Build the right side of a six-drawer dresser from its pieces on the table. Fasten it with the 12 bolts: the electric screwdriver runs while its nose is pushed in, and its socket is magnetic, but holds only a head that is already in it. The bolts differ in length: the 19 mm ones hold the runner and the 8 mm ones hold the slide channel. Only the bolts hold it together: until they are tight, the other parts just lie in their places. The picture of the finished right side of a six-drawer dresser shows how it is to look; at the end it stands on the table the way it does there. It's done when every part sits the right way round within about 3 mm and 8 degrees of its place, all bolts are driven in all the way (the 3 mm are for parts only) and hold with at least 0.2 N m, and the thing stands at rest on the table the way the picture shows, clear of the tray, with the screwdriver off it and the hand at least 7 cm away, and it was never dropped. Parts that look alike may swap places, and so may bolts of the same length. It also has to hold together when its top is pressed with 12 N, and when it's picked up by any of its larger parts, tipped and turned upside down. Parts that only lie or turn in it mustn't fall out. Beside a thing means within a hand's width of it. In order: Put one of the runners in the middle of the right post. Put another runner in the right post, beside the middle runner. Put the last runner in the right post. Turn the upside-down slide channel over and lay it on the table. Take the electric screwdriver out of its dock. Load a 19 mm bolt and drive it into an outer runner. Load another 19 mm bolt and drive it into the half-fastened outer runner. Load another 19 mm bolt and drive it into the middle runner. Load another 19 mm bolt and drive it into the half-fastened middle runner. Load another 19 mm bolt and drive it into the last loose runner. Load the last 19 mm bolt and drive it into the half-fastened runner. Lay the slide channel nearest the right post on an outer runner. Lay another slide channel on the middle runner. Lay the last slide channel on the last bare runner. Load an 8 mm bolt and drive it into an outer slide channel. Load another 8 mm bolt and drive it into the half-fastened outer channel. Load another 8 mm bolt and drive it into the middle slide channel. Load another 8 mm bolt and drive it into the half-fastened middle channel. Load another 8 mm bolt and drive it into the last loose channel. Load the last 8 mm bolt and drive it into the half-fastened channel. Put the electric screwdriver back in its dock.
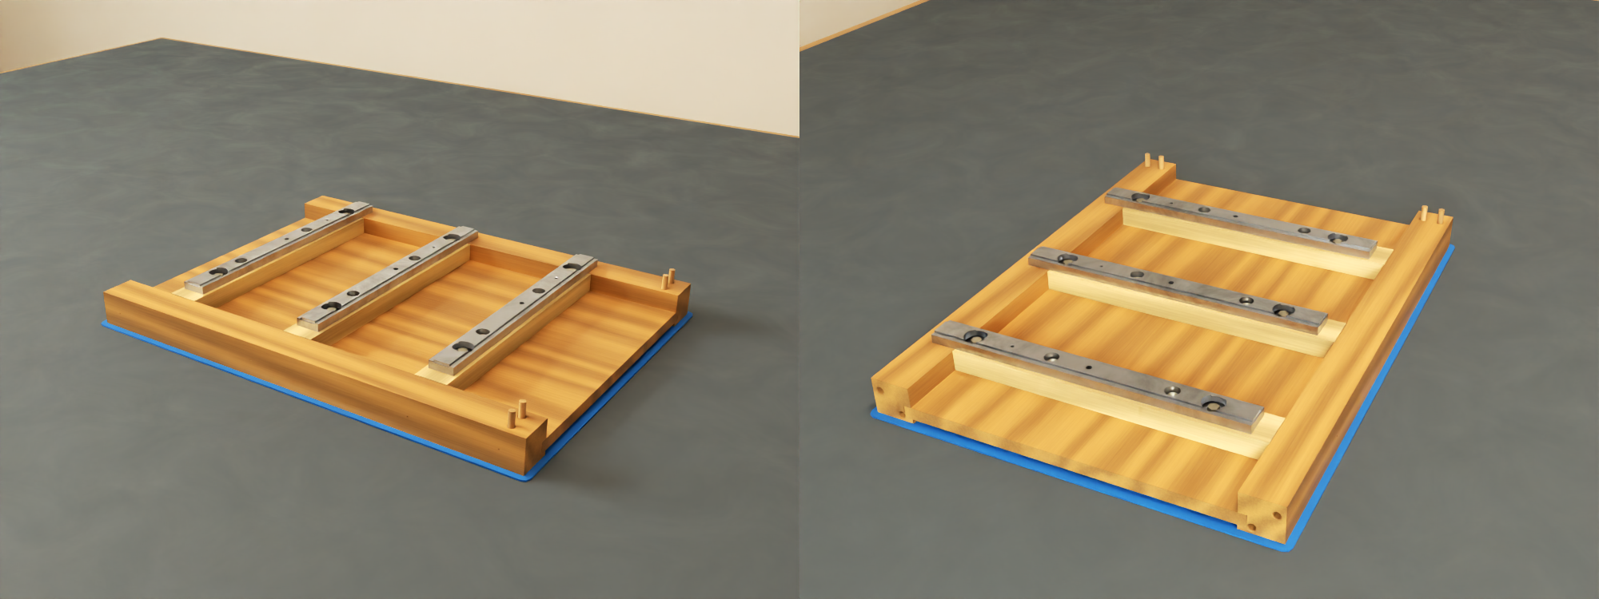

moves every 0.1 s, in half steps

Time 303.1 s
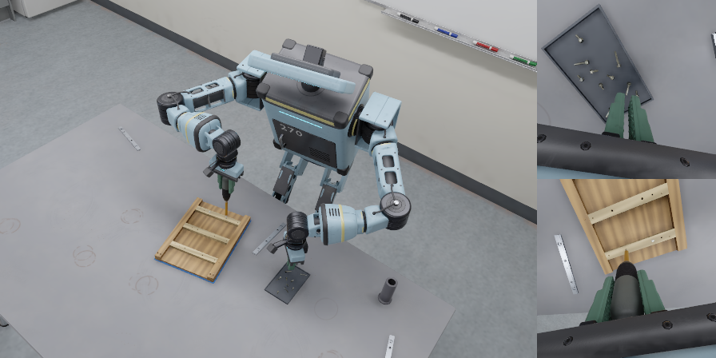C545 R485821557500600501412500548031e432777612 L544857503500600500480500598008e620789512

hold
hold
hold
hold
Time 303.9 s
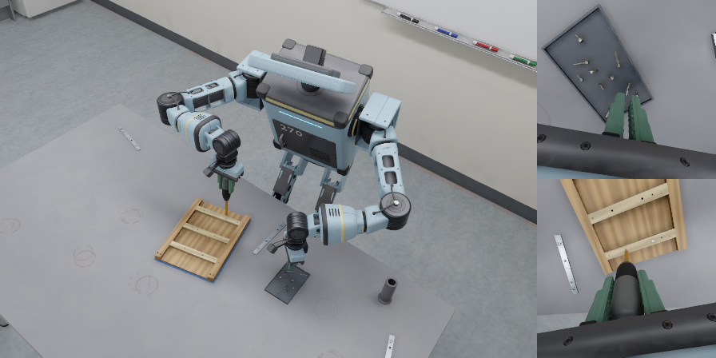C545 R485821557500600501412500548031e432777612 L544857503500600500480500598008e620789512

hold
hold
R500498500
R498492500
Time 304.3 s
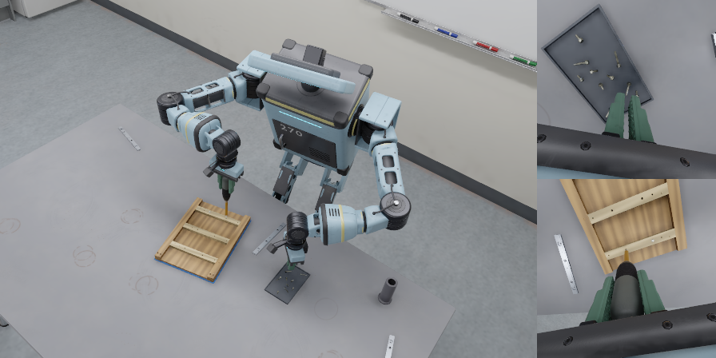C545 R485821557501600501412500548031e432777612 L544858503500600500480500598008e620789512

R498492500e498488502
R500494500 Le498492498
hold
R500500500
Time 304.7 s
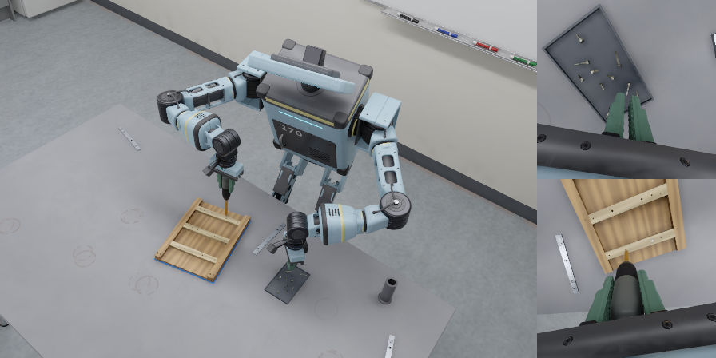C545 R484820557501600501412500548031e432775612 L544857503500600500480500598008e620788512

R500502500
hold
R500500500
R500502500
hold
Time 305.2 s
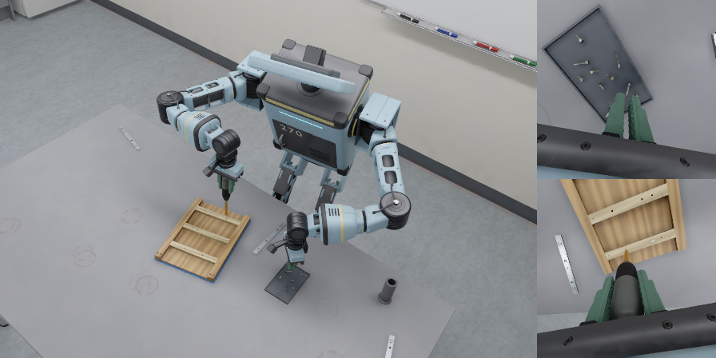C545 R484821557501600501412500548031e432776613 L544857503500600500480500598008e620788512

hold
R502502500
R502504500
hold
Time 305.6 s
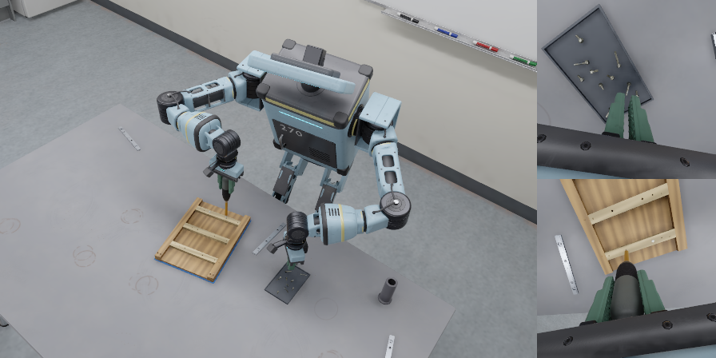C545 R485821557500600501412500548031e432776612 L544857503500600500480500598008e620788512

R500504500500500500500
hold
hold
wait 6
R500500500
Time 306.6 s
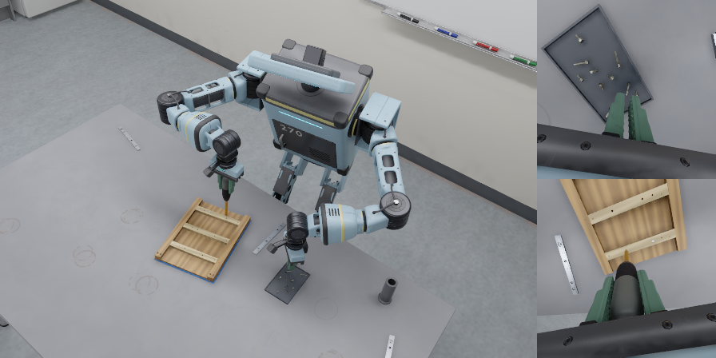C545 R485821557500600501412500548031e432776612 L544857503500600500480500598008e620788512

R500494500
R500492500
hold
hold
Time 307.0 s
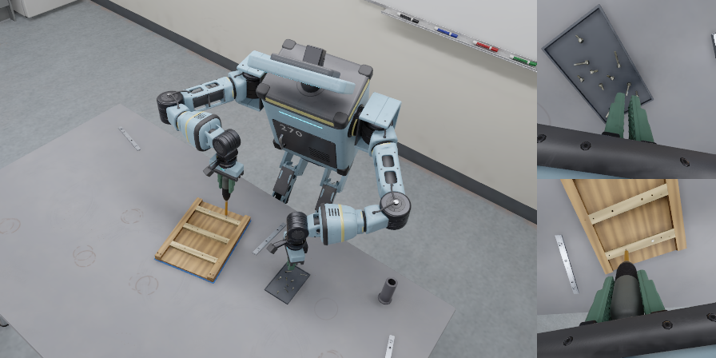C545 R485821557500600501412500548031e432776612 L544857503500600500480500598008e620788512

hold
R500500500
R500502500
hold
R500500500
R500500500
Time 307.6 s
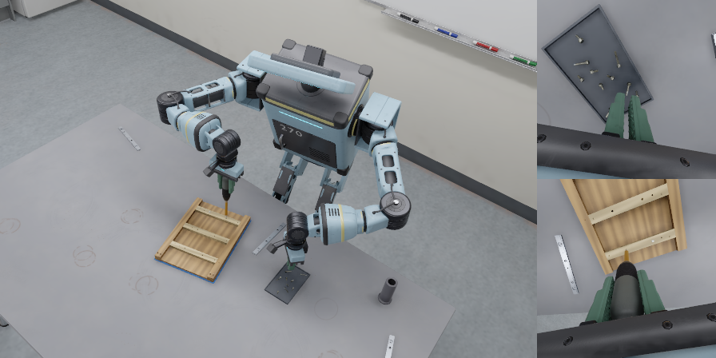C545 R485821557500600501412500548031e432776612 L544857503500600500480500598008e620788512

R500502500
R500502500
R500502500
R500502500
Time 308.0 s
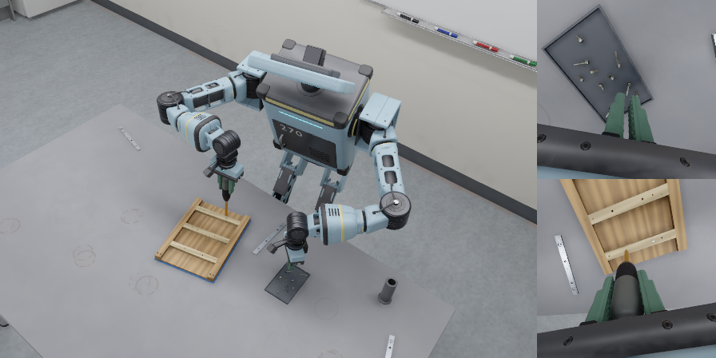C545 R485822557500600501412500548031e432776612 L544857503500600500480500598008e620788512

hold
hold
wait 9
R500500500 L500502500
R500502500 L500506500
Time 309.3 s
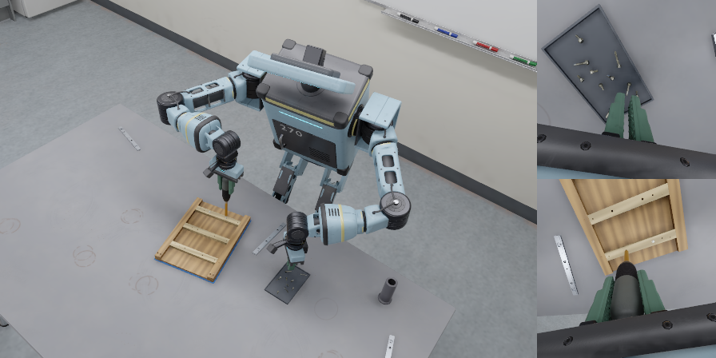C545 R485822557500600501412500548031e432776612 L544858503500600500480500598008e620788512

L500510500
R500502502 L500512500
R500502502 L502512500
R500502500 L502510500
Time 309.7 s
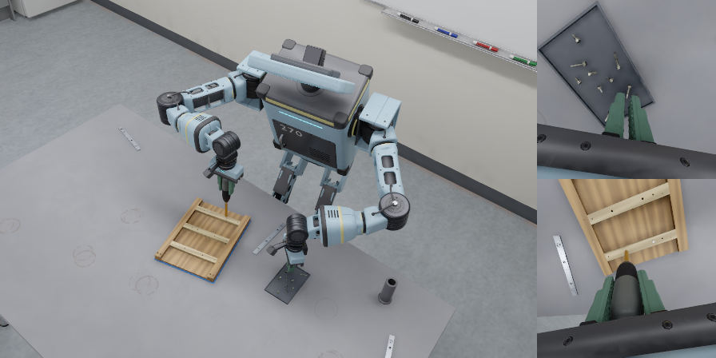C545 R485823557500600500412500548031e432777613 L544860503500600500480500598008e619789512

R502502500 L500510500
R502502500 L500512500
R500502500 L500512500
L500510500
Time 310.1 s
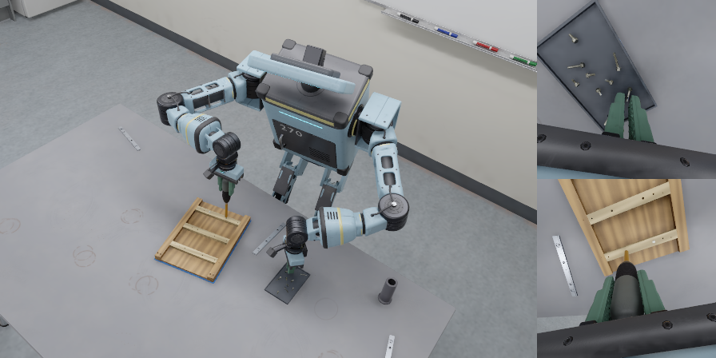C545 R485824557500600501412500548031e432777612 L544863503500600500480500598008e619790512

R500500500 L500508500
R500500500 L500506500
R500500500 L500504500
R500500500 L500502500
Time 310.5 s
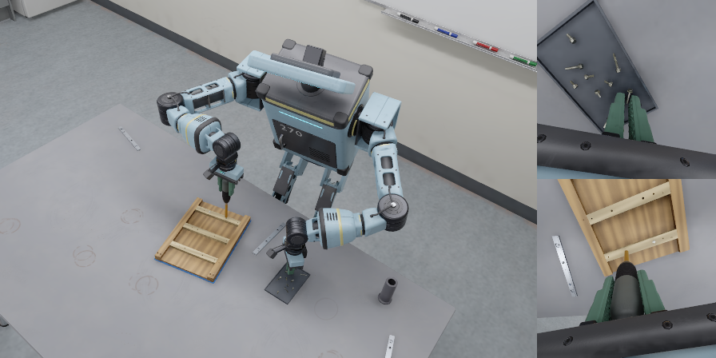C545 R485824557500600501412500548031e432777613 L544864503500600500480500598008e619791512

R500500500 L500502500
R500502500 L500502500
R500504500 L500502500
R500508500 L500502500
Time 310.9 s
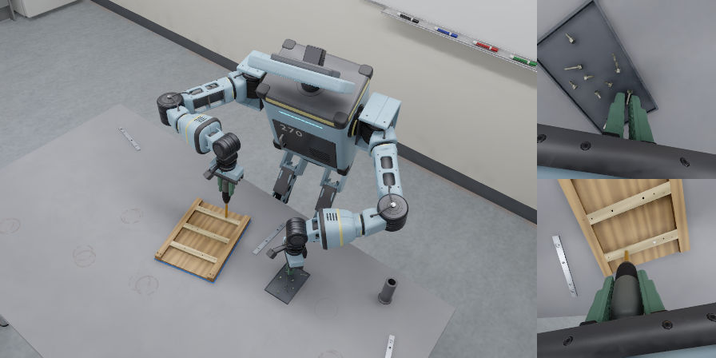C545 R485825557500600500412500548031e432778613 L544864503500600500480500598008e619791512

R498512500 L500504500
L500506500
R500508500 L500506500
R500508500
